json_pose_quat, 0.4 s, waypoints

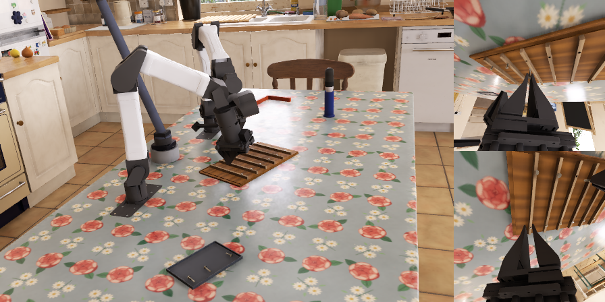R 288 -118 827, 12 28 -95, 11 95 29, 12. L 259 27 818, 30 -40 -87, 81 59 0, 6. Camera 767 -1321 1389, -34 86 -38, 94 34 -7
{"right": {"position": [0.288, -0.118, 0.827], "rotation": [0.053, 0.064, 0.986, 0.146], "gripper": 0.012}, "left": {"position": [0.259, 0.027, 0.818], "rotation": [0.231, 0.438, 0.861, -0.116], "gripper": 0.006}}

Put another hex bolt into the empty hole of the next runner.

{"right": {"position": [0.272, -0.117, 0.820], "rotation": [0.137, 0.019, 0.985, 0.107]}, "left": {"position": [0.255, 0.024, 0.811], "rotation": [0.229, 0.439, 0.861, -0.118], "gripper": 0.003}}
